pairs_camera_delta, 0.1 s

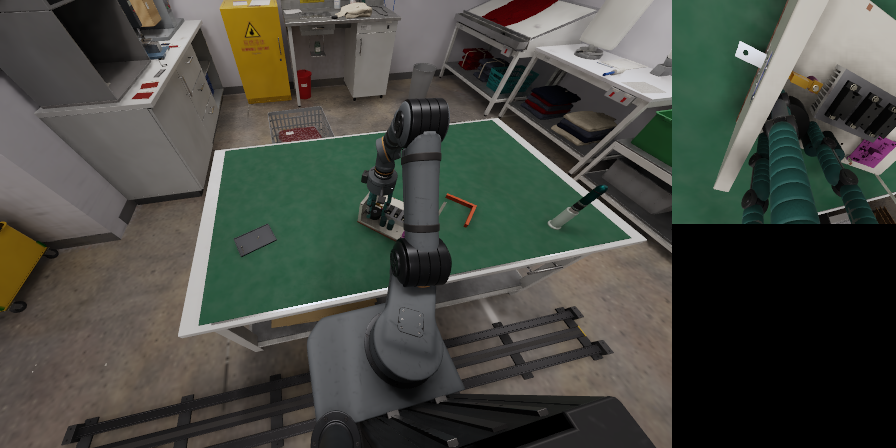R 162 -53 925, 0 61 80, 81 -46 36, 54. Base. Camera 766, 0 -60 -80

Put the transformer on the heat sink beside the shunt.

position x=+0 y=+2 z=+2 rotation rx=+0.5 ry=+0.3 rz=+0.4 grip=-7
